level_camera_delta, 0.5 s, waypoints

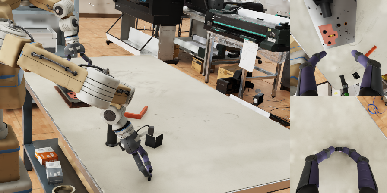R 66 674 1202, 55 84 -5, -9 0 -100, 20, tips 0 -19 146, 0 17 147. L -256 554 1834, 26 96 -14, 93 -20 31, 68, tips 0 43 146, 0 -42 147. Base. Camera 1457, 3 33 94, 100 -8 0

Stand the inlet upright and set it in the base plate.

R501500500500500500484t500508500i500490500 L500500500500499501501t500500500i500500500 B500499500
